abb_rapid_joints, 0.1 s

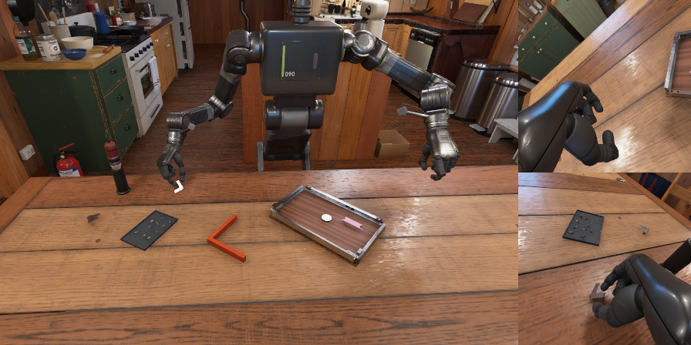R joints -31 15 41 120 39 -58 23, 265 -463 30, 26 28 -92, 74 -67 1, 11, tips 15 28 124, 15 65 125, 7 43 74, -10 40 66, -22 40 59. L joints 33 61 -33 113 46 -71 37, 473 329 163, 0 0 -100, -100 1 0, 19, tips 17 -23 106, 17 -71 107, 6 -44 74, -10 -40 66, -21 -39 59. Torso joints 321. Base. Camera 1195 -221 658, -84 5 -54, 6 100 0
T_ROB_R: MoveAbsJ [-31.2,14.8,40.7,119.7,39.4,-57.7,22.8], vmax, fine, tool0;
T_ROB_R: g_MoveTo 10.8;
T_ROB_R: Set_thumb [15.1,28.4,124.1];
T_ROB_R: Set_index [14.9,65.2,125.1];
T_ROB_R: Set_middle [6.7,43.2,73.9];
T_ROB_R: Set_ring [-10.1,40.3,66.1];
T_ROB_R: Set_little [-21.7,39.6,59.0];
T_ROB_L: MoveAbsJ [32.9,61.3,-33.0,112.8,46.4,-70.8,37.3], vmax, fine, tool0;
T_ROB_L: g_MoveTo 18.9;
T_ROB_L: Set_thumb [17.1,-23.3,106.3];
T_ROB_L: Set_index [16.8,-70.9,107.4];
T_ROB_L: Set_middle [6.0,-43.5,74.3];
T_ROB_L: Set_ring [-9.9,-40.4,65.7];
T_ROB_L: Set_little [-21.3,-39.2,59.5];
Set_torso [320.8];
Set_base [0.0,0.0,0.0];

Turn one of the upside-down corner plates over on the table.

T_ROB_R: MoveAbsJ [-32.7,14.3,42.8,115.8,50.9,-52.7,19.2], vmax, fine, tool0;
T_ROB_R: g_MoveTo 11.0;
T_ROB_R: Set_thumb [15.1,28.2,124.1];
T_ROB_R: Set_index [14.7,64.9,125.0];
T_ROB_R: Set_middle [6.6,43.3,74.1];
T_ROB_R: Set_ring [-10.1,40.5,65.7];
T_ROB_R: Set_little [-21.6,39.6,59.1];
T_ROB_L: Set_thumb [17.4,-22.9,105.8];
T_ROB_L: Set_index [17.0,-71.2,107.4];
T_ROB_L: Set_middle [6.0,-43.6,74.4];
T_ROB_L: Set_ring [-9.9,-40.5,65.6];
T_ROB_L: Set_little [-21.4,-39.3,59.5];
Set_base [0.0,-0.1,0.0];
